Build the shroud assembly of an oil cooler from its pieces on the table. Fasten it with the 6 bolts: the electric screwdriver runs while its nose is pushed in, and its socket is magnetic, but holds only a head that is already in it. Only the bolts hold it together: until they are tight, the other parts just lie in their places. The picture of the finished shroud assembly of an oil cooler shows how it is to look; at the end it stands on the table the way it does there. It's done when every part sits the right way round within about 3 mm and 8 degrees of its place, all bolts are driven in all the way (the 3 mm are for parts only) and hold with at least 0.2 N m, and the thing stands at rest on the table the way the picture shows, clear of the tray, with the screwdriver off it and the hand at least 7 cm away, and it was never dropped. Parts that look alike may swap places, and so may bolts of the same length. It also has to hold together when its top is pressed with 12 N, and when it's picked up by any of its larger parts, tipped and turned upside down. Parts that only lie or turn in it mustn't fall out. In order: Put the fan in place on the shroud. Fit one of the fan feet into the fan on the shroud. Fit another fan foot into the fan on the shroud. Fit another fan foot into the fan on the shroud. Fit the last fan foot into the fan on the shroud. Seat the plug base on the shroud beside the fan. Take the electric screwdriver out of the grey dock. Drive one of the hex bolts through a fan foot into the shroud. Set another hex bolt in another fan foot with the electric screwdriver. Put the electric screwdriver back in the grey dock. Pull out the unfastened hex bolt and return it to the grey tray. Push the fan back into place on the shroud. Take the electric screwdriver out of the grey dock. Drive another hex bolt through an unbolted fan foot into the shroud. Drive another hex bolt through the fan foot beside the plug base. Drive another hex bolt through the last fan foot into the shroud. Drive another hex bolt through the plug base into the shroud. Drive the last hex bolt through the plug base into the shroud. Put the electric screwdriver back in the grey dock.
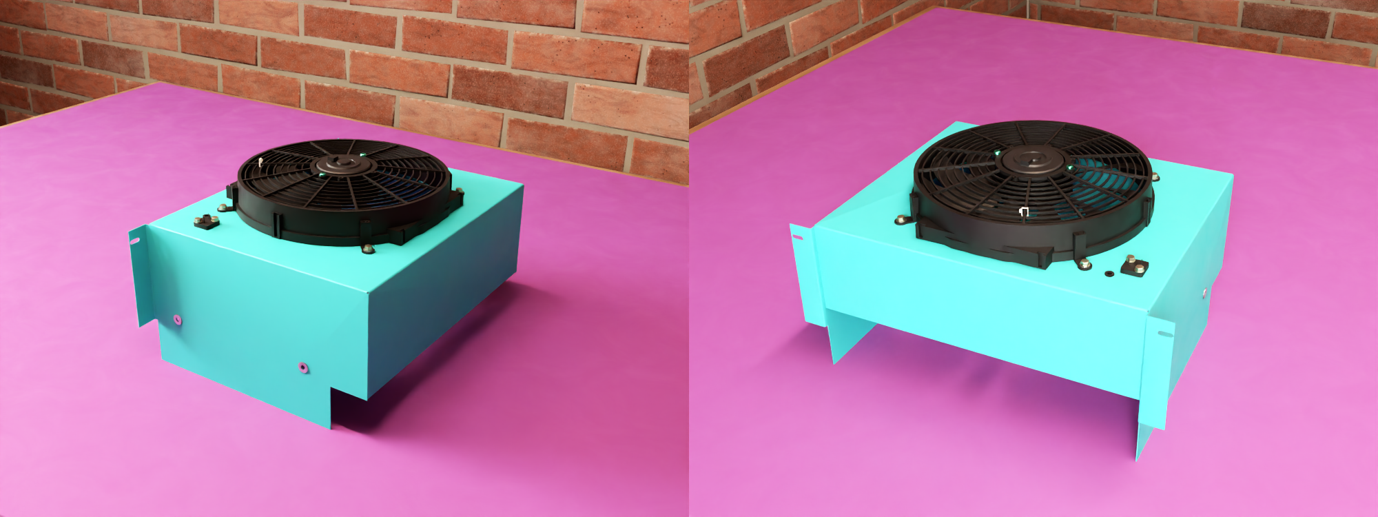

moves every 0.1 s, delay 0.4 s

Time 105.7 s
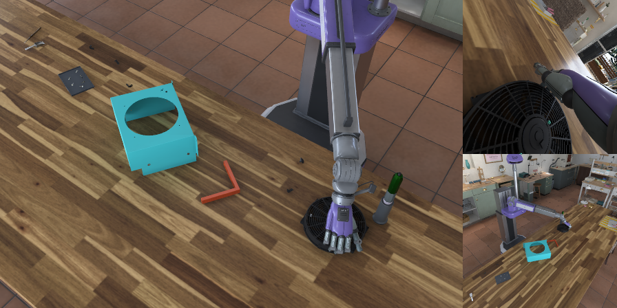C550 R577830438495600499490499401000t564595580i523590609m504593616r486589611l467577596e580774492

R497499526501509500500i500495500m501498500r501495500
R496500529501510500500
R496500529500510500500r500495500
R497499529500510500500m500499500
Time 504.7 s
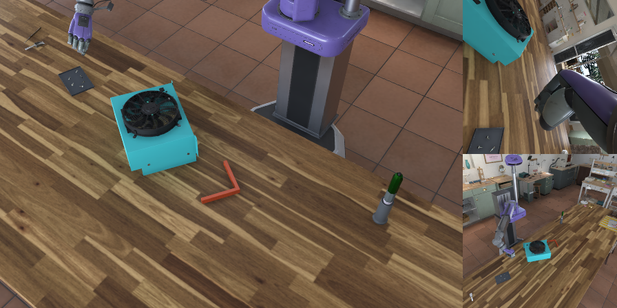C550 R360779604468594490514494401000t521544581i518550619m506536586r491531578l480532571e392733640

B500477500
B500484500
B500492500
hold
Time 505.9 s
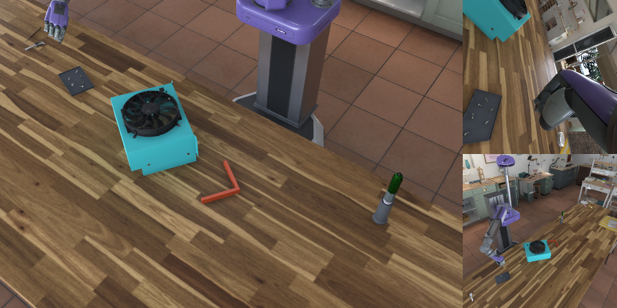C550 R341779618468594490514494401000t521544581i518550619m506536586r491531578l480532571e375733653

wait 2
Rt500501501i500502501
Rt499499511i499514503m500504508r500501505l500500501
Rt496482533i500533504m499518526r498510524l499504512
Rt495461538i501542501m498547536r497535541l495521529
Rt495451527i504538496m498556527r497561536l491549531
Rm499548511r498558517l493561515
Rt499479501l497542501
Ri501503499m500512499r500516497l500521494
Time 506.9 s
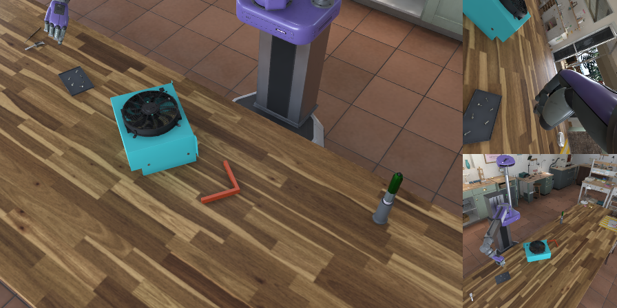C550 R341779618468594490514494401008t519537604i517573623m505546604r490536594l480534579e375733653

Rr500508498l500510495
Rr500506499l500506497
hold
hold
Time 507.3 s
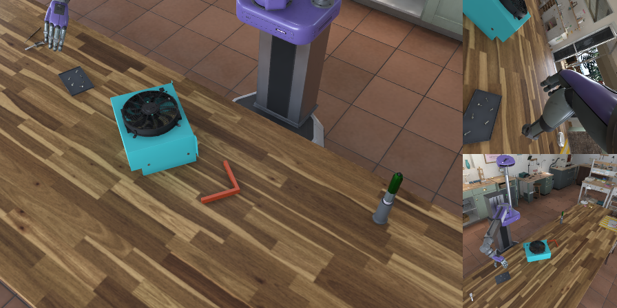C550 R341779618468594490514494401093t515492622i521603619m504602624r487598621l472594602e375733653

hold
hold
hold
hold
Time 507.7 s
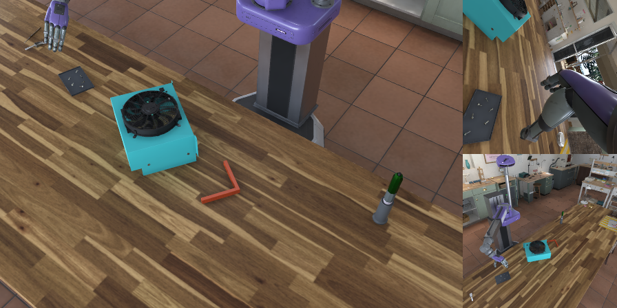C550 R341779618468594490514494401093t515490622i521603619m504605623r487606620l472601598e375733653

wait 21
R506499496
R516498490499499501500
R527497482497497501500
R537497474496496501500
R542497469496496501500
R545497468497495501500
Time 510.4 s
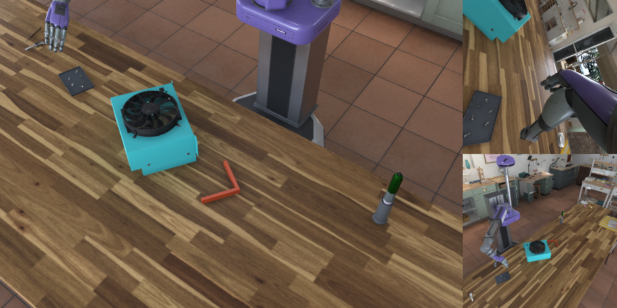C550 R343779616467594489514493401093t515490622i521603619m504605623r487606620l472601598e378733651

R545497468496495501500
R544497468496495501500
R544497468496495501500
R544497468496495501500
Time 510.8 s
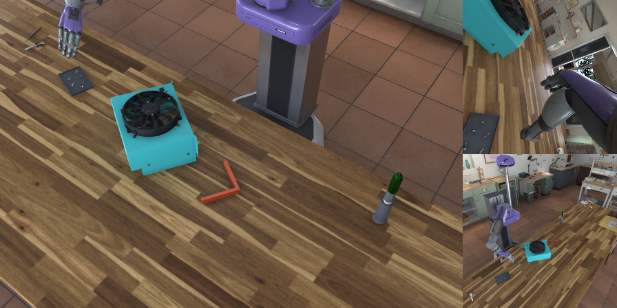C550 R360778604467593483520489403093t515490622i521603619m504605623r487606620l472601598e393734643

R544498468495495501500
R544498468495495501500
R544497468496495500500
R543497469496495500500
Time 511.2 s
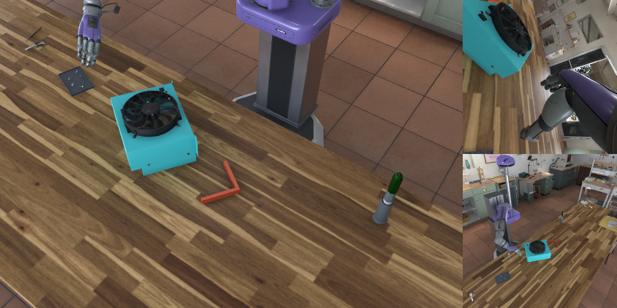C550 R378777590466591475527484405093t515490622i521603619m504605623r487606620l472601598e409735635

R543497469496495501500
R543498469496495501500
R543498469495495500500
R544498469495494500500
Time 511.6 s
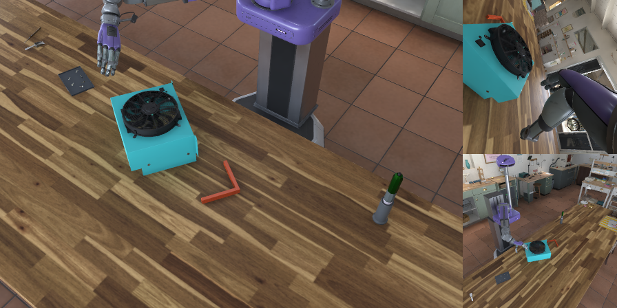C550 R396776576467589468533479408093t515490622i521603619m504605623r487606620l472601598e424736626

R543497470496494501500
R543497469496495501500
R543497470495495501500
R544497470495494500500
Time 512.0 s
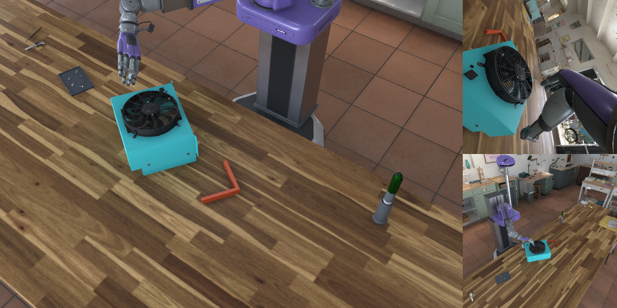C550 R414775562468586460540474412093t515490622i521603619m504605623r487606620l472601598e438737617

R544496470496494500500
R543496470496495501500
R543496470495495501500
R544497470495494500500
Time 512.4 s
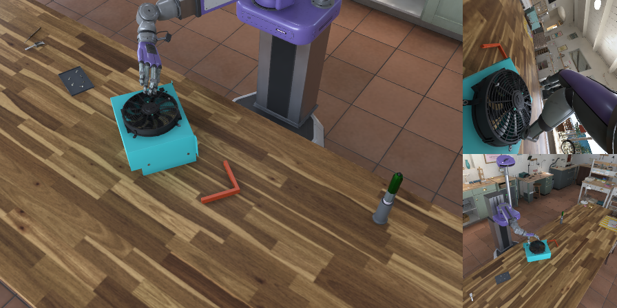C550 R432774549470583453547470417093t515490622i521603619m504605623r487606620l472601598e452739609

R544497471496494500500
R544497471496494500500
R544497472495494500500
R544497472495494501500
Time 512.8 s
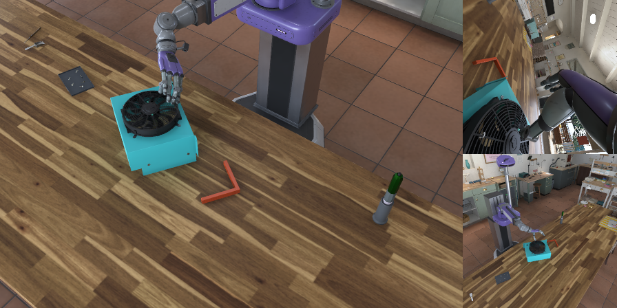C550 R451773535473580446554466423093t515490622i521603619m504605623r487606620l472601598e465740600

R544497473496495501500
R545496473496495501500
R546496474495495501500
R546496475494496501500
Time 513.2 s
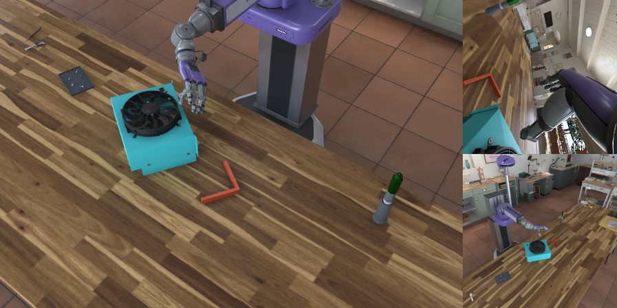C550 R469772522477576440560463429093t515490622i521603619m504605623r487606620l472601598e477741591

R547496476494497501500
R547496476494498502500
R547497477494499502500
R548497478494499502500
